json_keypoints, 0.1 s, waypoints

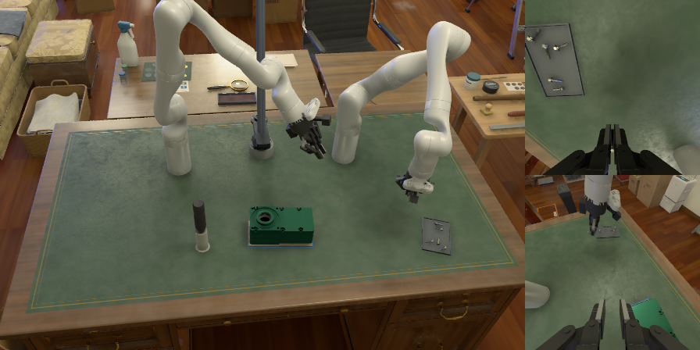R 337 140 302, 23 53 -82, 91 -42 -1, 19. L 391 472 130, -26 12 -96, -40 -92 -1, 4. Camera 1457 -208 1349, -70 10 -71, 12 99 2
{"right": {"points": [308.5, 76.8, 399.8, 318.9, 148.1, 301.9, 354.5, 131.6, 301.5]}, "left": {"points": [422.1, 457.2, 244.8, 386.1, 461.1, 129.8, 395.5, 482.7, 130.0]}}

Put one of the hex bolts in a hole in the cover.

{"right": {"points": [307.8, 76.4, 400.0, 318.5, 147.6, 302.0, 354.1, 131.1, 301.8]}, "left": {"points": [418.3, 436.0, 251.3, 367.6, 437.1, 142.1, 371.8, 456.8, 142.2]}}
